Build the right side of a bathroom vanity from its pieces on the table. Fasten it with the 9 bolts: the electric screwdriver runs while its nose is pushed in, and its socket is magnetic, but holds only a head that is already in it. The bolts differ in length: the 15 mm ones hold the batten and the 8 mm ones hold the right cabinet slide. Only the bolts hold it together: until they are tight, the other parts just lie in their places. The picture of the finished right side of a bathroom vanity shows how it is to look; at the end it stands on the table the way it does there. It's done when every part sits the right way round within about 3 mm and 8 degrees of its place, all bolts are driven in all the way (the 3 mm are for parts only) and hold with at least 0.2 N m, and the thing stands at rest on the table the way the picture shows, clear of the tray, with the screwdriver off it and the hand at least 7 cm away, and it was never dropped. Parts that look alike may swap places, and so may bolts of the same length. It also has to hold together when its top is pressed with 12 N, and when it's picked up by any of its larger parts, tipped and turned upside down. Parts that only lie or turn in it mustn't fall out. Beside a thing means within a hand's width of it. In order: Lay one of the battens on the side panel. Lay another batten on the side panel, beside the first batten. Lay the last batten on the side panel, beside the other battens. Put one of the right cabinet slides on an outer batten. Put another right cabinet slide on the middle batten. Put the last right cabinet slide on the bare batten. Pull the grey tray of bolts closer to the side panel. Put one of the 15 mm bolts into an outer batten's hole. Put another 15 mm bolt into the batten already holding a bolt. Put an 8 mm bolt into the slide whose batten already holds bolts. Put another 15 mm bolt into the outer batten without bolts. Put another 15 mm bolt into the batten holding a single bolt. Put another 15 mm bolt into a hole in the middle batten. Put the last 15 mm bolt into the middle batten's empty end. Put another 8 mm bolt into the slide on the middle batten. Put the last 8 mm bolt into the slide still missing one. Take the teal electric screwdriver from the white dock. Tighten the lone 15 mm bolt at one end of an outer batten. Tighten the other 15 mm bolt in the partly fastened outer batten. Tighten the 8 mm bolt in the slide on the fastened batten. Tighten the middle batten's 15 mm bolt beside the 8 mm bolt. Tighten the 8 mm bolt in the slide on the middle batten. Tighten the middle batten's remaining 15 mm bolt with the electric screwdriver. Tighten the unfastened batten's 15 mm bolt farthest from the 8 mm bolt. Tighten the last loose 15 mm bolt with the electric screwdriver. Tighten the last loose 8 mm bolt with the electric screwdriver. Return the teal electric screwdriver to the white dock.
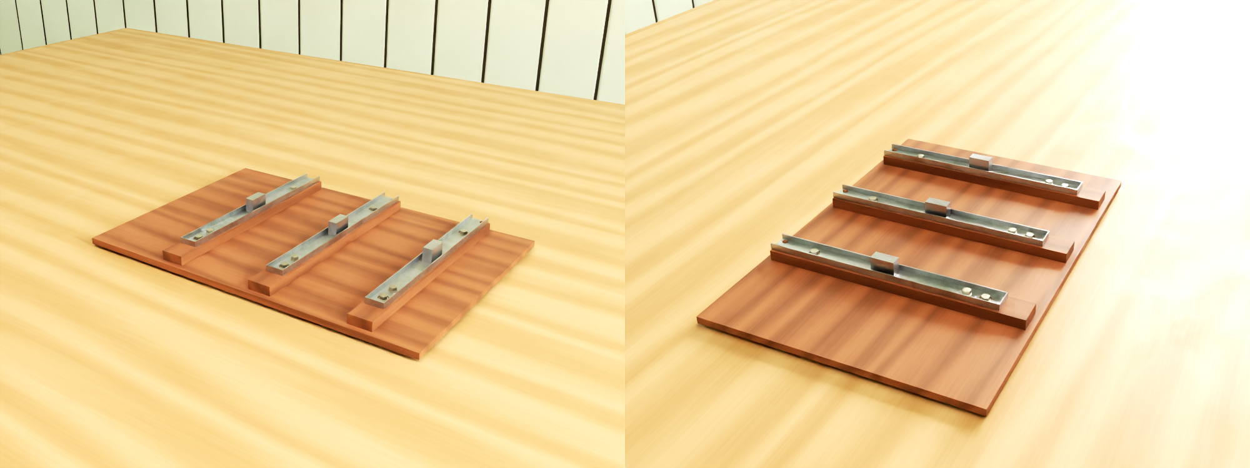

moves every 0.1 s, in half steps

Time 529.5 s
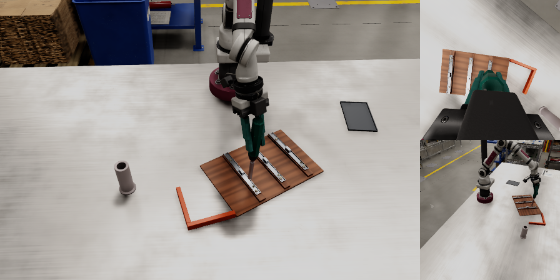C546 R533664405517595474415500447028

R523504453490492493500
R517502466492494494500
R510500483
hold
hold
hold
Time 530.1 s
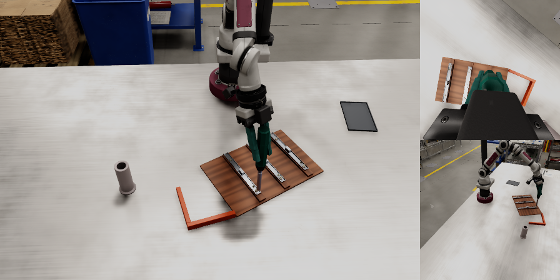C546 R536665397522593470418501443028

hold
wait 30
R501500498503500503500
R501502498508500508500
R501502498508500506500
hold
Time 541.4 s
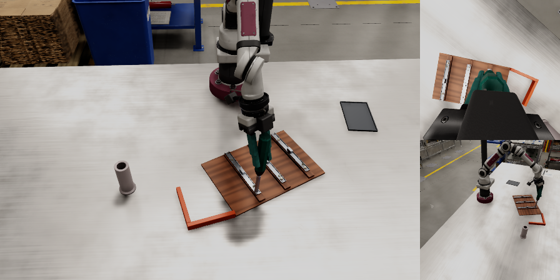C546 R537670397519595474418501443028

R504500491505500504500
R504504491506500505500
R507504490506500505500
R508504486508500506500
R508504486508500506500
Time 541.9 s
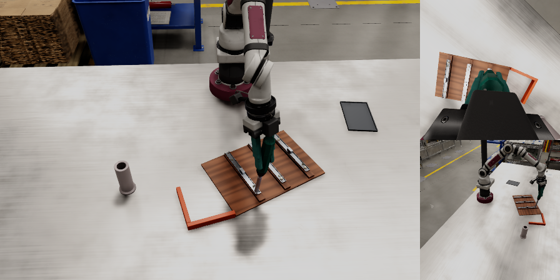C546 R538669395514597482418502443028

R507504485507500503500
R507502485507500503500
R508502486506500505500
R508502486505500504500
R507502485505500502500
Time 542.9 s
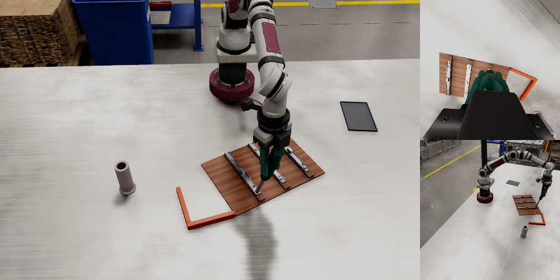C546 R540669390508600494418503444028

R497478507495500498500
R489474519490500493500
R481466533483500490500
R476462544477502488500
R475464546477502488500
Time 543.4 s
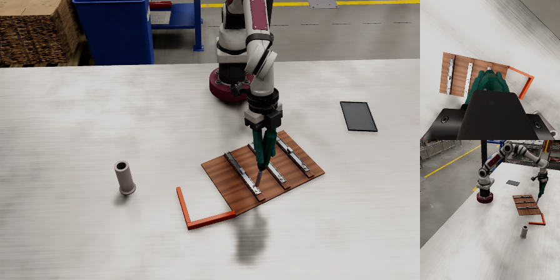C546 R537662396515597480417501444028

R481474533484502491500
R491486516
R498496504
hold
hold
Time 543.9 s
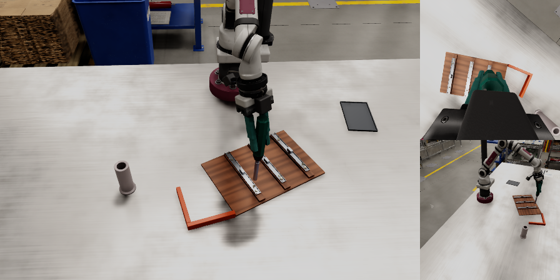C546 R535659400519595474417501444028

hold
hold
hold
hold
hold
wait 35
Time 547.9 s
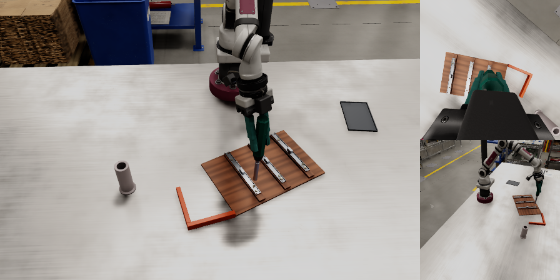C546 R535659400519595474417501444028

R499502502
R499510502
R499518502
R498524504
R497524503
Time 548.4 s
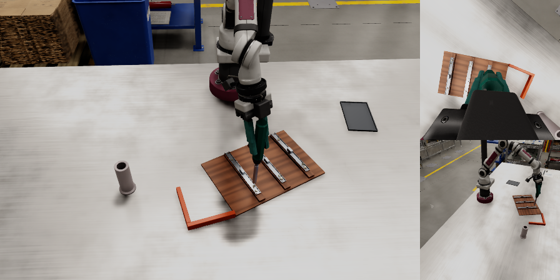C546 R534663401519595474417501444028

R499522502
R500518500
R500512500
R500508500
R500504500
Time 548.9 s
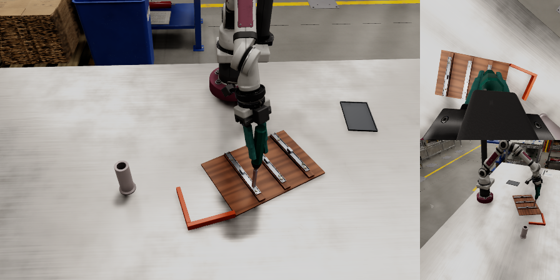C546 R534667401519595474417501444028

R501502498
hold
R501500498
R499500497
hold
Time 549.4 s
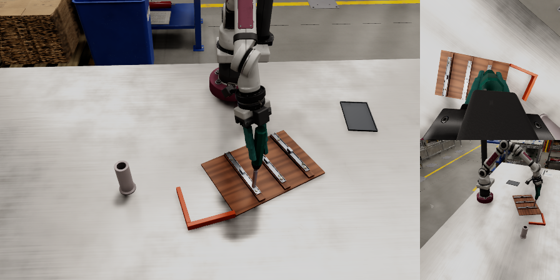C546 R534668400519595474417501444028

R497500497
R499498497
R499498502
R502498505
R501498507
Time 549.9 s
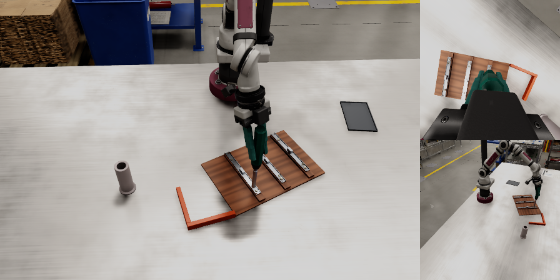C546 R534668400519595474417501444028

R502498505
hold
R501502498
R501504498
R500506500
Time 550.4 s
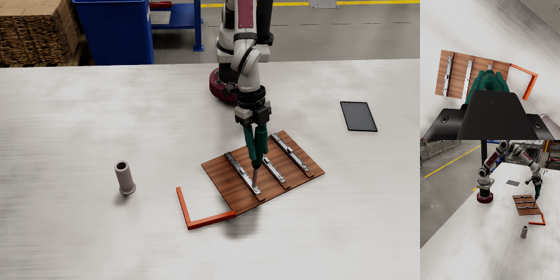C546 R534668401518595474417501444028

R500508500
R501510498
R501510498
hold
R502506501
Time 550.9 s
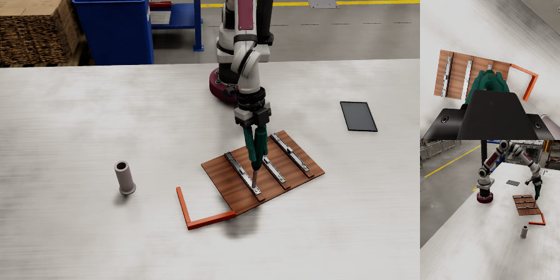C546 R534669401518595474417501444028

hold
hold
R500506500
hold
hold
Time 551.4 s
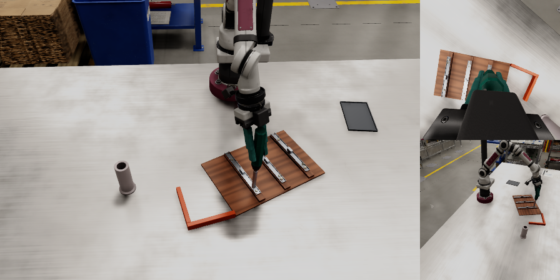C546 R534669401518595474417501444028

hold
hold
R500506500
hold
R500506500
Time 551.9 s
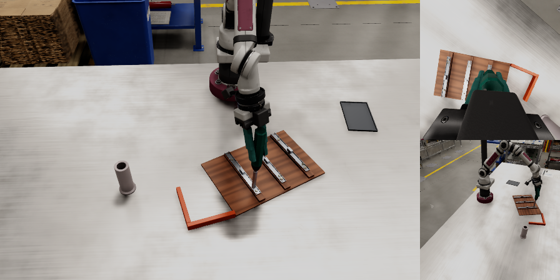C546 R534669401519595474417501444028

R500508500
hold
R500508500
hold
hold
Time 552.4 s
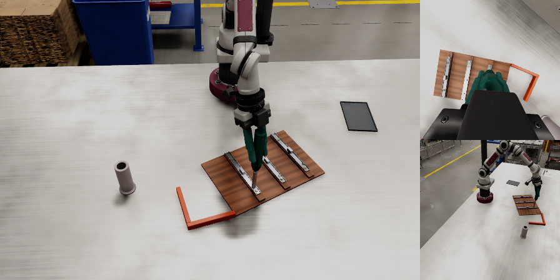C546 R534670401519595474417501444028

hold
hold
hold
hold
R500508500
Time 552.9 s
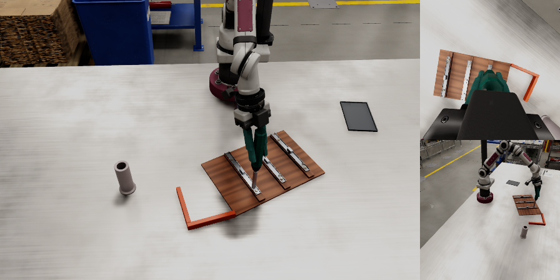C546 R534670401519595474417501444028

hold
R500508500
R499508502498500499500
hold
hold
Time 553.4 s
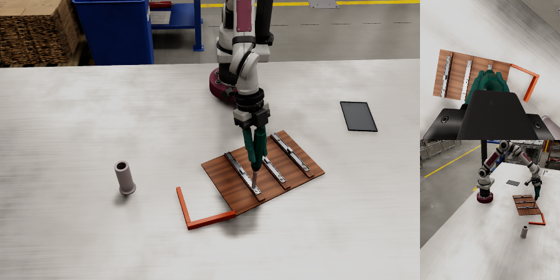C546 R534670401519594473417501444028

hold
hold
hold
hold
hold
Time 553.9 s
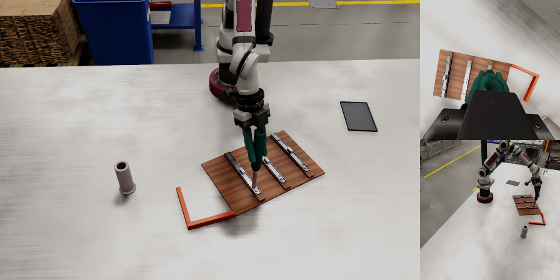C546 R534670401519594473417501444028

hold
hold
hold
hold
hold
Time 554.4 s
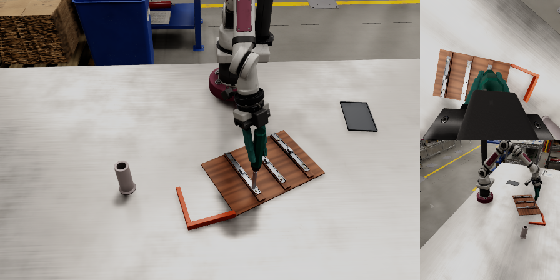C546 R534670401519594473417501444028

hold
hold
hold
hold
hold
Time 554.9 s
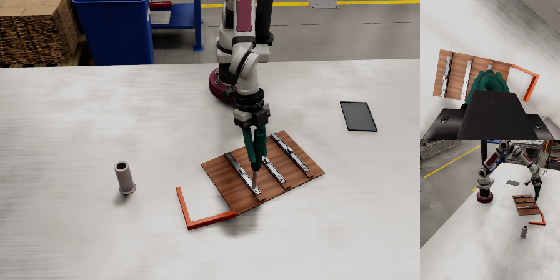C546 R534670401519594473417501444028

hold
hold
hold
R500506500
R499502502498500499500
